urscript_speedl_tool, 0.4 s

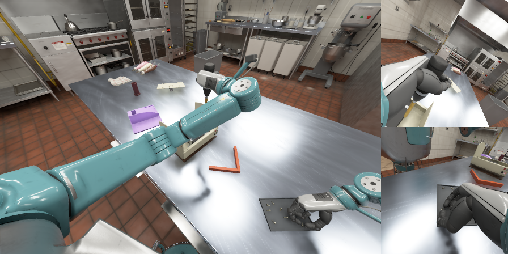R 365 526 71, -20 87 -46, -92 0 40, 2, tips 18 34 106, 19 60 108, 7 43 74. L 71 205 499, 16 26 95, 98 4 -17, 0, tips 15 -43 122, 21 -48 125, 5 -42 122. Base. Head 21 45. Camera 527, 0 70 71, 100 0 0

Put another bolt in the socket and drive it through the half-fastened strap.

speedl(in_tool([-0.005, -0.003, 0.005, 0.00, 0.00, 0.00]), a=5) # right
rq_move(248) # right
set_thumb([0.000, 0.000, 0.000]) # right
set_index([0.000, 0.000, 0.000]) # right
set_middle([0.000, 0.000, 0.000]) # right
speedl(in_tool([0.000, 0.000, 0.000, 0.00, 0.00, 0.00]), a=5) # left
rq_move(255) # left
set_thumb([0.000, 0.000, 0.000]) # left
set_index([0.000, 0.000, 0.000]) # left
set_middle([0.000, 0.000, 0.000]) # left
set_base([0.000, 0.000, 0.000])
set_head([0.00, 0.00])
